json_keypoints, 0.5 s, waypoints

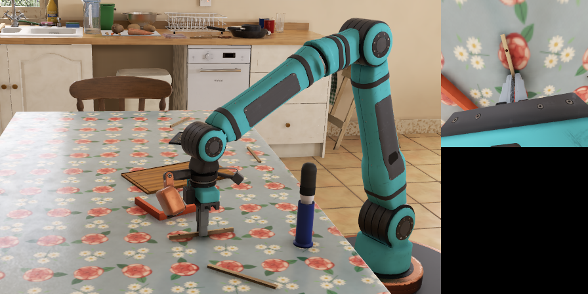R 752 -98 775, -1 0 -100, 38 93 0, 5. Base. Camera 1615 878 1395, -65 -70 -30, -74 68 3
{"arm": {"points": [752.5, -98.3, 895.1, 746.9, -109.3, 775.1, 756.4, -86.3, 775.2]}, "base": [0.0, 0.0, 0.000]}

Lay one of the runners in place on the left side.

{"arm": {"points": [750.7, -101.2, 911.3, 745.2, -112.7, 791.3, 755.1, -88.8, 791.4]}, "base": [0.0, 0.3, 0.000]}
